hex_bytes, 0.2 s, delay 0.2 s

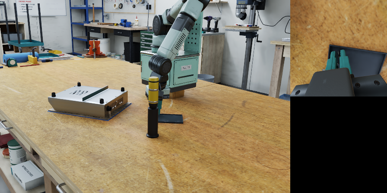R 52 430 1204, -5 98 21, 97 0 24, 11. Camera 1217, 0 29 96, 100 -1 0

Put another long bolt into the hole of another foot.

7FA800814800800800E26
